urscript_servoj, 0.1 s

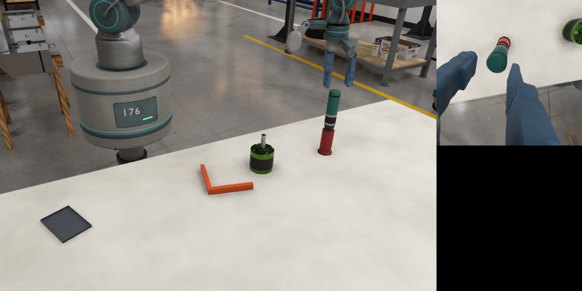R joints -48 51 68 1 60 -101, 492 520 246, 0 2 -100, -51 -86 -2, 48. Torso joints 255. Base. Camera 1274 -270 635, -77 40 -50, 46 89 1
servoj([-0.8416, 0.8962, 1.1793, 0.0095, 1.0515, -1.7715])
rq_move(120)
set_torso([0.255])
set_base([0.000, 0.000, 0.0000])

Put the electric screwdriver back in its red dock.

servoj([-0.8424, 0.8881, 1.1686, 0.0094, 1.0718, -1.7701])
